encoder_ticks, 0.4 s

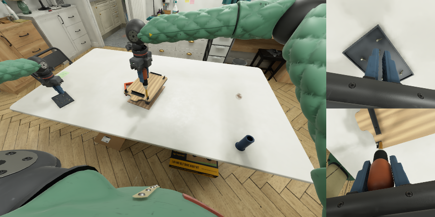R joints 103 5 -98 99 -78 82 18, 620 248 236, 0 -2 -100, 96 -26 0, 35. L joints 44 91 -60 85 93 -73 8, 575 882 39, 0 0 -100, 26 -97 0, 9. Torso joints 609. Camera 136 28 604, 63 15 -76, 24 -97 0
3224,2103,934,3180,1158,2981,2252,35,2544,3088,1362,3012,3103,1217,2141,9,609

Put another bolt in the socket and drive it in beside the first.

3223,2103,933,3178,1158,2981,2250,0,2544,3087,1362,3012,3103,1218,2141,9,609
